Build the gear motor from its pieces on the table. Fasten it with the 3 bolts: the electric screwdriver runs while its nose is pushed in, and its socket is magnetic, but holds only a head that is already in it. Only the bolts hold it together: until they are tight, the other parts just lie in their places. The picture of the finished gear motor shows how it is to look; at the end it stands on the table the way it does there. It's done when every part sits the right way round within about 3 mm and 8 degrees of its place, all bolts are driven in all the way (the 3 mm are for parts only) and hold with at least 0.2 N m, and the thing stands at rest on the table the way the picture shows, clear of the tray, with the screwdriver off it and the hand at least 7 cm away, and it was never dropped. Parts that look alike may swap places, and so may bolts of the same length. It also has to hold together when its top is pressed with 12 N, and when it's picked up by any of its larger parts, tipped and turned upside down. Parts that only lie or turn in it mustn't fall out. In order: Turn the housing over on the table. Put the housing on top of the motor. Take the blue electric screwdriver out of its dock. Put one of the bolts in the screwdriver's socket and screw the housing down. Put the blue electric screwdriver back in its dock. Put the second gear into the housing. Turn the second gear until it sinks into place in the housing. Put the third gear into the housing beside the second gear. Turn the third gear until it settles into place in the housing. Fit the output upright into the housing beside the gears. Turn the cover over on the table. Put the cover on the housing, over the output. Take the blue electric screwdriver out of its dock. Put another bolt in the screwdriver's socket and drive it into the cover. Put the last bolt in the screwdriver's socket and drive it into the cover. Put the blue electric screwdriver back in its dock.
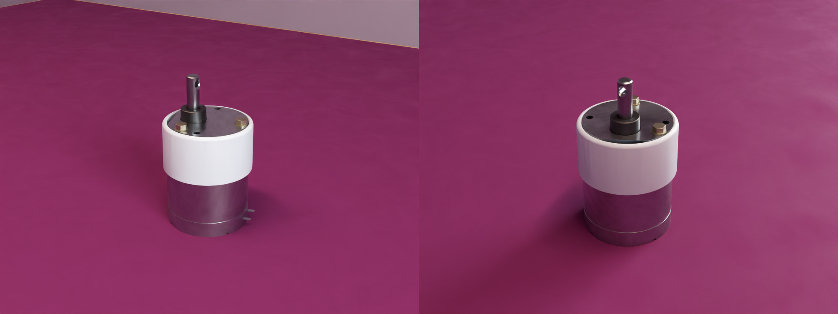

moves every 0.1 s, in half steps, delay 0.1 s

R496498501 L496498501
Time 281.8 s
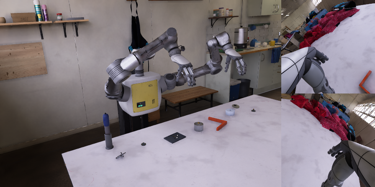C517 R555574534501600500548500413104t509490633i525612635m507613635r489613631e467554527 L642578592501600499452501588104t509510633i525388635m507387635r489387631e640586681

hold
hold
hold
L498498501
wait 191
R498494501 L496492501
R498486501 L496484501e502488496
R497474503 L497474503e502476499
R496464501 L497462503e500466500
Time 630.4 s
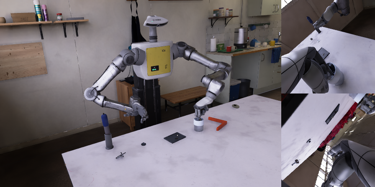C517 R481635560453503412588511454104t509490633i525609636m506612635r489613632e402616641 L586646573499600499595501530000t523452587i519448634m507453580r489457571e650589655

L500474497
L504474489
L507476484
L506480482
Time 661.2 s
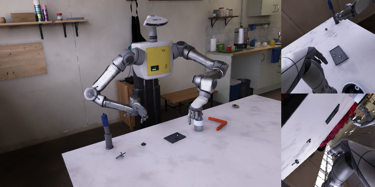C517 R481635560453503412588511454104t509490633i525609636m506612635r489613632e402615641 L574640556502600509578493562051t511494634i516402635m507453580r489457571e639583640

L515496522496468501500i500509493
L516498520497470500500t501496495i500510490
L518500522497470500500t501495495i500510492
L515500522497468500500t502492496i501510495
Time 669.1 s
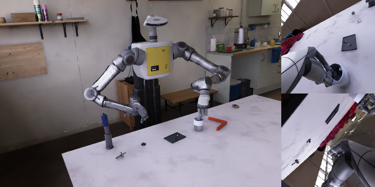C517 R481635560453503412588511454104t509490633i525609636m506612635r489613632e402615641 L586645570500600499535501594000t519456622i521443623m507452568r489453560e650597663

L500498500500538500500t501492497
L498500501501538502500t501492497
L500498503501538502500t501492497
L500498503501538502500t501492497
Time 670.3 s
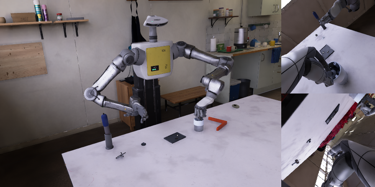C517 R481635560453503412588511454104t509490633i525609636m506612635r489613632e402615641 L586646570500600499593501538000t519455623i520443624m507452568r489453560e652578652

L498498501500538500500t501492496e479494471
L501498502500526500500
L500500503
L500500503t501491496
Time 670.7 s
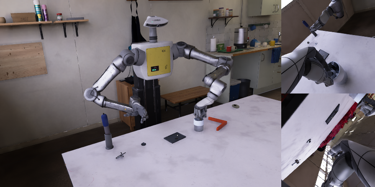C517 R481635560453503412588511454104t509490633i525609636m506612635r489613632e401616641 L586646570499600499599501517000t519455623i520443624m507452568r489453560e649577647

Lt501491496
Lt501491496
Lt501491496
Lt501491496
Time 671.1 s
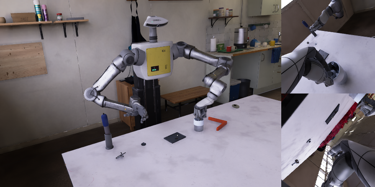C517 R481635560453503412588511454104t509490633i525609636m506612635r489613632e401616641 L586646570499600499599501517000t519455623i520443624m507452568r489453560e649577647

Lt501493497i501507497
L501500502500502500500t500497499i500503499
Lt500501500i500499500
L500498503500500500500
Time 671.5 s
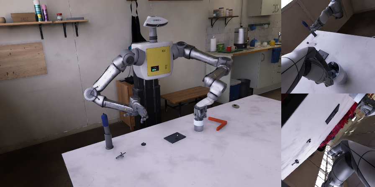C517 R481635560453503412588511454104t509490633i525609636m506612635r489613632e401616641 L586646570499600500599501516000t519456623i519443624m507452568r489453560e649577647

Lt500503500i500497500m500500502r500501503
Lt499505500i499495500m500500505r500501506
Lm499500506
Lm499500505r500501506
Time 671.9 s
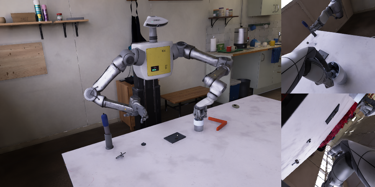C517 R481635560453503412588511454104t509490633i525609636m506612635r489613632e401616641 L586646570499600500599501517000t518459623i519439624m507452571r489454565e649577647

Lm499499504r500502505
Lt500501499m500500502r500502504
Lm500500502
L501494502m500500502r500500501
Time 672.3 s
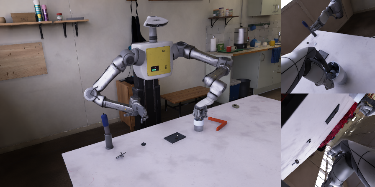C517 R481635560453503412588511454104t509490633i525609636m506612635r489613632e401616641 L586646570499600500599501517001t518461622i519436624m507452576r489457570e649577647

L501488502m500500502
L501484502m500500502
L501486504m500500502
L501490504m500500502
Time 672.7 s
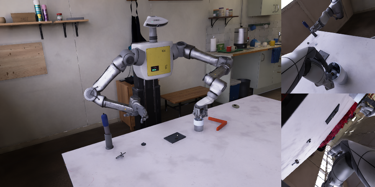C517 R481635560453503412588511454104t509490633i525609636m506612635r489613632e401616641 L586644570499600499599501517001t518462622i519436624m507453578r489456571e649576647

Lm500500502
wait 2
Lm500500501
hold
L500498503500496500500
L500498503500484500500
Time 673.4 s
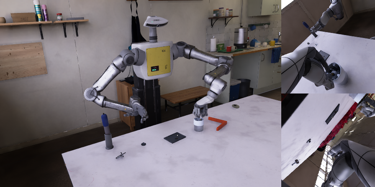C517 R481635560453503412588511454104t509490633i525609636m506612635r489613632e401616641 L586643570499600500599501517001t518462622i519436624m507453580r489456571e649576647

L503500503500470500500
L503500503500458500500
L503500503497450500500
L500500503497448500500
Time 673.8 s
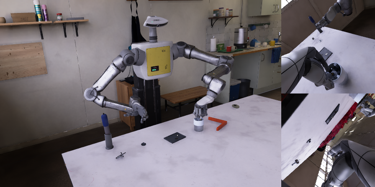C517 R481635560453503412588511454104t509490633i525609636m506612635r489613632e401616641 L586644570500600500594500535001t518462622i519436624m507453580r489456571e652576650

L501500504498450501500
L501500504498450501500
L501500504498450501500
L500500503499448498500
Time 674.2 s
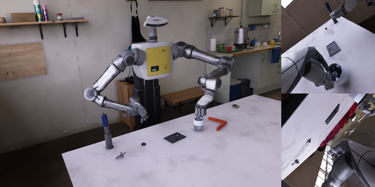C517 R481635560453503412588511454104t509490633i525609636m506612635r489613632e401616641 L586644570500600500575501566001t518462622i519436624m507453580r489456571e655579656

L500500503499442498500
L500498503497434500500
L501498504497430500500
L499498506499428498500
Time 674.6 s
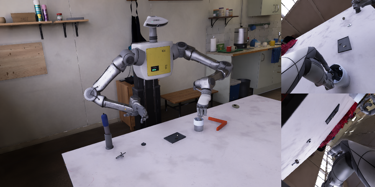C517 R481635560453503412588511454104t509490633i525609636m506612635r489613632e401616641 L586644570500600499542501591001t518462622i519436624m507453580r489456571e654590661

L501498504499434498500
L501500504499448498500
L500500503500466497500e477518490
L500500503500484497500
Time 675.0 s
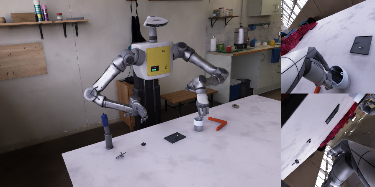C517 R481635560453503412588511454104t509490633i525609636m506612635r489613632e401616641 L586644570500600498498502600001t518462622i519436624m507453580r489456571e647601661

hold
hold
hold
hold
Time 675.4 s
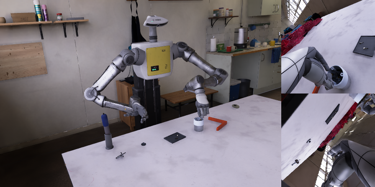C517 R481635560453503412588511454104t509490633i525609636m506612635r489613632e402616641 L586644570501600499491502600001t518462622i519436624m507453580r489456571e645602660

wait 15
L501500502
L503504503
L503510503
L503514503
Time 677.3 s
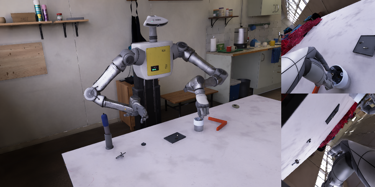C517 R481635560453503412588511454104t509490633i525609636m506612635r489613632e402616641 L586645570501600499491501600001t518462622i519436624m507453580r489456571e645602661

L503514503
L501510502
L501504502t500498500i500503499
L501500502501500502500i501504498
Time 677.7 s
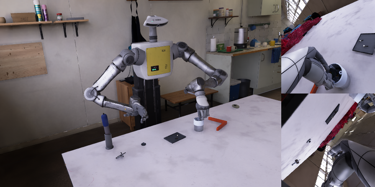C517 R481635560453503412588511454104t509490633i525609636m506612635r489613632e402616641 L586647570501600499491501600001t518462622i519437624m507453580r489456571e645603661

Lt500495499i501507497m500500497r500500497
Lt500493498i501507497
Lt500494498i501506498m500500496r500500497
L500498503t500497499i500503499m500500497r500500497
